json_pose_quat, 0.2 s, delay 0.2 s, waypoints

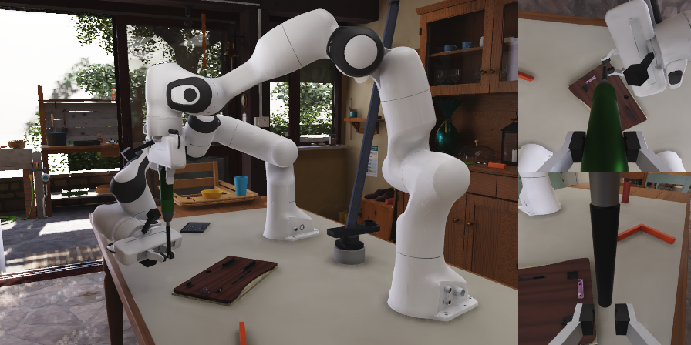R 606 17 111, -48 84 -26, 87 50 0, 18. L 600 28 321, 1 0 -100, 9 -100 0, 33. Camera 863 1145 487, -42 -90 -14, -90 43 -1
{"right": {"position": [0.606, 0.017, 0.111], "rotation": [0.526, -0.398, -0.687, -0.304], "gripper": 0.018}, "left": {"position": [0.600, 0.028, 0.321], "rotation": [0.000, 0.999, 0.043, 0.005], "gripper": 0.033}}

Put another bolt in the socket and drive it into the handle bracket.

{"right": {"position": [0.619, -0.018, 0.119], "rotation": [0.524, -0.398, -0.689, -0.303]}, "left": {"position": [0.600, 0.028, 0.322], "gripper": 0.000}}
